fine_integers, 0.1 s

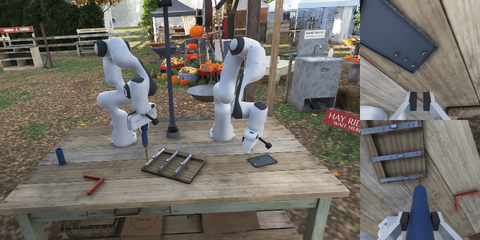R 428 -142 254, 0 0 -100, 82 -58 0, 32. L 416 457 86, -8 -12 -99, 82 -57 0, 9. Camera 1645 70 798, -93 -1 -38, 1 100 -5
42826,-14213,25385,27903,14427,27,3217,41615,45676,8600,27193,14240,-1963,927

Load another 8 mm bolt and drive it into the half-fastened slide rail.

42831,-14188,25488,27902,14430,23,0,40682,46923,7659,29070,10648,-1183,964
